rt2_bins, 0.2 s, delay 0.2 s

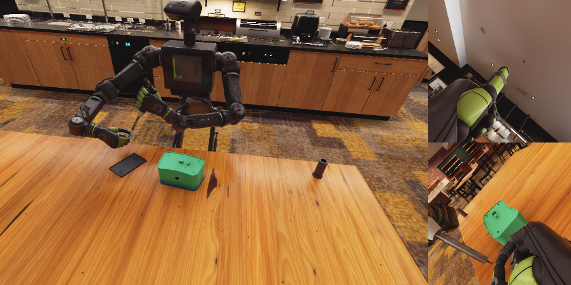R 519 -162 163, -68 69 -26, 73 67 -14, 0, tips 18 40 106, 19 50 107, 7 44 69, -10 41 62, -21 40 56. L 440 -115 356, -61 -72 32, -75 39 -54, 0, tips 65 -95 80, 22 -39 75, 5 -36 73, -11 -34 72, -29 -46 78. Base. Camera 1303 288 748, -80 -8 -59, -13 99 5

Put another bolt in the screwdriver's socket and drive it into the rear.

0 131 129 125 118 124 128 255 128 128 128 128 128 128 128 128 128 128 128 128 128 128 128 133 133 130 133 131 130 255 128 128 128 128 128 128 128 128 128 128 128 128 128 128 128 128 128 128
